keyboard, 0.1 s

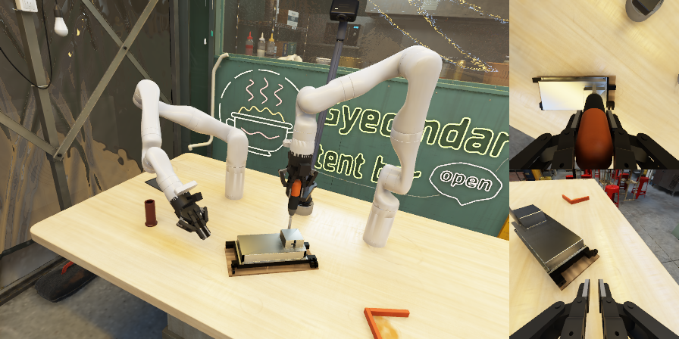R -125 620 816, 64 61 -47, -58 0 -81, 12. L 178 468 875, 0 100 0, 98 0 19, 35. Camera 1484, 3 42 91, 100 -8 0

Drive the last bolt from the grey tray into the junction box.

L> d1 f3 x9
